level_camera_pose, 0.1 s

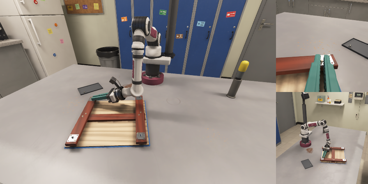R -242 383 572, -94 28 19, 20 0 98, 6. Camera 434, -1 52 85, 100 2 0
R440596393406528519520500598006

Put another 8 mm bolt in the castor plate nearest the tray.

R440596393406528519520500598000
